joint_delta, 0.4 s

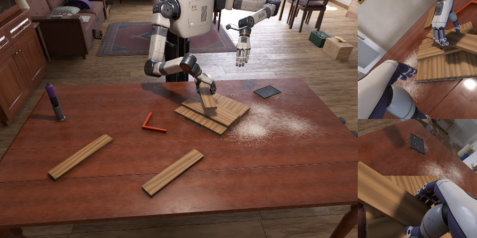R joints 18 26 -3 104 61 -96 -42, 491 -228 105, -5 3 -100, 45 89 0, 55, tips 15 13 124, 21 83 125, 4 83 125, -12 83 122, -27 88 110. L joints 86 45 -95 124 -125 51 -134, 471 37 210, 5 -8 -100, -69 72 -10, 96, tips 15 12 123, 21 -106 124, 4 -106 125, -13 -107 122, -28 -104 102. Torso joints 703. Base. Camera 1397 -1041 856, -64 45 -62, 57 82 0

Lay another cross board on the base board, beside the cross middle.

R601462411375528466365485t501535491i499481497m500488498r500496500l500501500 L500501500501500500500500 B500500500
